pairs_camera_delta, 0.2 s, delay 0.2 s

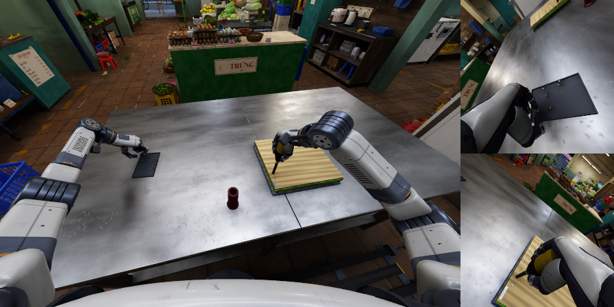R 183 2 569, -6 67 74, -25 -73 64, 27, tips 15 24 124, 25 65 125, 6 67 125, -10 43 56, -22 42 51. L -446 14 757, 1 67 74, -90 32 -28, 3, tips 18 -34 106, 18 -61 108, 6 -44 74, -10 -41 66, -21 -39 59. Base. Head 0 48. Camera 597, 0 -67 -74

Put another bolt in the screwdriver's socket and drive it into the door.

R: position x=+0 y=-1 z=-1 rotation rx=+0.2 ry=+0.0 rz=+0.0 grip=-15 thumb thumb_x=+3 thumb_y=+29 thumb_z=-10 index index_x=-3 index_y=-13 index_z=-4 middle middle_x=+1 middle_y=-13 middle_z=-5 ring ring_x=+0 ring_y=+0 ring_z=+0 little little_x=+1 little_y=-1 little_z=+1 | L: position x=+0 y=+0 z=+0 thumb thumb_x=+0 thumb_y=+0 thumb_z=+0 index index_x=+0 index_y=+1 index_z=+0 middle middle_x=+0 middle_y=+0 middle_z=-1 ring ring_x=+0 ring_y=+0 ring_z=+0 little little_x=+1 little_y=+0 little_z=+0 | base forward=+0 left=+0 turn_left=+0.0
